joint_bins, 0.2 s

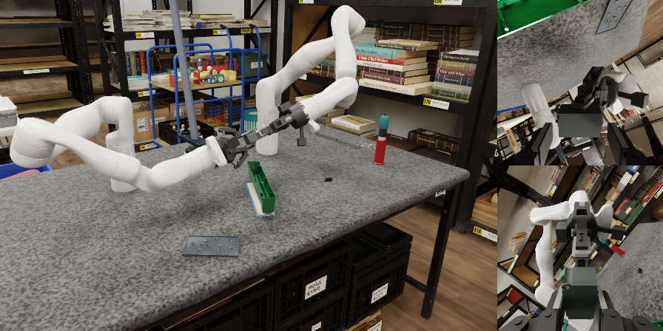R joints -45 88 -64 112 -39 42 86, 429 -61 226, -10 99 14, 56 17 -81, 31. L joints -20 50 -44 100 -47 56 -24, 442 -1 245, -27 -89 -36, 79 -42 45, 61. Camera 1412 -773 628, -75 55 -37, 59 81 1

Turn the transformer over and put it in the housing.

128 128 128 128 128 128 128 64 132 130 127 130 125 121 130 183
